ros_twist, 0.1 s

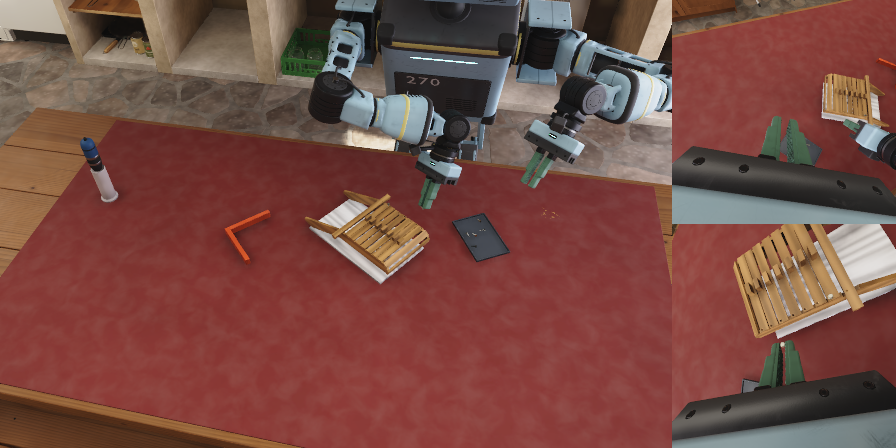R 455 6 115, 49 -21 -85, -67 -71 -21, 6. L 520 231 294, 52 -37 -77, -59 -81 -2, 10. Base. Camera 1567 51 1241, -65 -17 -74, -21 98 -3

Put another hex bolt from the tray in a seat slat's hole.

right_twist: {linear: {x: 0.007, y: -0.133, z: 0.044}, angular: {x: -0.81, y: -0.03, z: 0.38}}
right_gripper: {position: 0.000}
left_twist: {linear: {x: 0.000, y: 0.000, z: 0.000}, angular: {x: 0.00, y: 0.00, z: 0.00}}
left_gripper: {position: 0.010}
cmd_vel: {linear: {x: 0.000, y: 0.000}, angular: {z: 0.00}}
